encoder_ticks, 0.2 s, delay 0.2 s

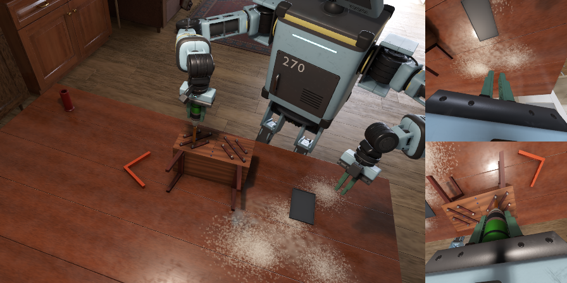R joints 91 35 -74 88 -97 101 31, 509 -202 309, 0 -1 -100, 35 -94 1, 37. L joints 104 74 -104 127 -109 67 -133, 407 328 252, 34 -5 -94, 17 98 1, 12. Torso joints 512. Base. Camera 1143 270 1019, -59 -36 -73, -60 79 9
3084,2445,1206,3047,945,3200,2400,37,3229,2890,862,3488,803,2812,533,12,512,0,0,2048

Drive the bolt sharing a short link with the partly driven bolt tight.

3081,2434,1202,3028,938,3193,2392,0,3228,2890,861,3488,803,2811,533,12,512,0,0,2048
